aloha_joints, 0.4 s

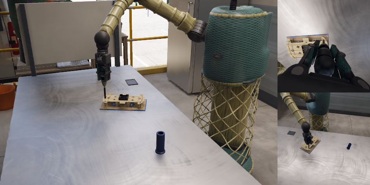R joints 136 42 20 92 -53 -59 5, 786 -448 208, 1 -1 -100, 26 -97 1, 35. Torso joints 615. Base. Camera 1798 690 750, -70 -60 -39, -65 76 -1
[2.374, 0.725, 0.352, 1.607, -0.934, -1.031, 0.082, 0.31, 0.615, 0.000, 0.000, 0.000]

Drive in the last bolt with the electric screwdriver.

[2.527, 0.748, 0.296, 1.811, -0.972, -1.018, 0.196, 0.22, 0.615, 0.000, 0.000, 0.000]
